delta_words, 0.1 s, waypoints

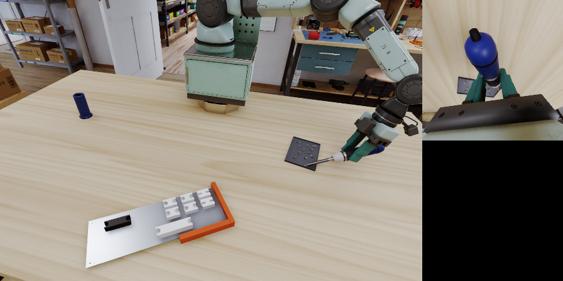R 443 433 513, -33 95 -2, 6 0 -100, 32. Camera 1247, 2 61 79, 100 -3 0

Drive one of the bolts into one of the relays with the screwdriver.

R left 5 near 15 cw 7 tipright 1 close 32
